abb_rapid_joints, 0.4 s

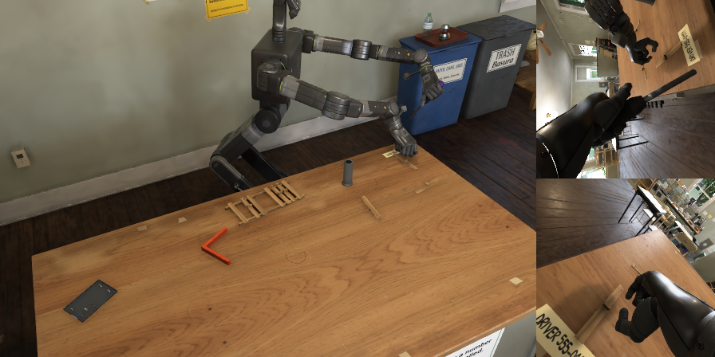R joints 87 23 -108 74 50 -68 96, 622 -165 807, -1 0 -100, 87 -49 -1, 9, tips 18 30 106, 18 64 108, 7 44 74, -10 40 66, -21 39 59. L joints 83 13 -67 37 -71 52 71, 740 55 970, 68 -17 -71, 19 98 -6, 0, tips 64 -96 79, 21 -30 75, 5 -27 64, -11 -25 60, -29 -45 74. Torso joints 275. Base. Camera 597 -1995 2001, -26 76 -59, 96 29 -5
T_ROB_R: MoveAbsJ [86.9,23.4,-107.9,74.1,50.2,-68.0,96.1], vmax, fine, tool0;
T_ROB_R: g_MoveTo 9.2;
T_ROB_R: Set_thumb [17.5,29.7,106.3];
T_ROB_R: Set_index [17.6,63.9,108.1];
T_ROB_R: Set_middle [6.6,43.9,74.0];
T_ROB_R: Set_ring [-9.9,40.5,66.3];
T_ROB_R: Set_little [-21.1,39.2,59.2];
T_ROB_L: MoveAbsJ [82.8,13.1,-66.7,36.7,-70.6,51.5,71.4], vmax, fine, tool0;
T_ROB_L: g_MoveTo 0.0;
T_ROB_L: Set_thumb [64.4,-96.4,78.8];
T_ROB_L: Set_index [20.9,-29.8,74.8];
T_ROB_L: Set_middle [4.7,-26.8,63.6];
T_ROB_L: Set_ring [-11.0,-25.4,60.2];
T_ROB_L: Set_little [-28.9,-45.3,74.3];
Set_torso [274.5];
Set_base [0.0,0.0,0.0];

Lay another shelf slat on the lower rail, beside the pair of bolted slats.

T_ROB_R: MoveAbsJ [84.5,19.0,-106.5,66.8,51.1,-74.0,104.0], vmax, fine, tool0;
T_ROB_R: g_MoveTo 9.3;
T_ROB_R: Set_thumb [17.5,29.5,106.3];
T_ROB_R: Set_index [17.2,64.0,108.1];
T_ROB_R: Set_middle [6.6,43.9,74.1];
T_ROB_R: Set_ring [-9.9,40.5,66.4];
T_ROB_R: Set_little [-20.9,39.2,59.2];
T_ROB_L: MoveAbsJ [83.0,13.2,-66.8,36.8,-70.6,51.8,71.8], vmax, fine, tool0;
T_ROB_L: Set_thumb [64.2,-96.0,79.8];
T_ROB_L: Set_index [21.3,-29.9,71.7];
T_ROB_L: Set_middle [5.1,-28.5,62.0];
T_ROB_L: Set_ring [-10.7,-26.9,57.6];
T_ROB_L: Set_little [-28.9,-45.1,74.0];
Set_base [-0.1,0.0,0.0];
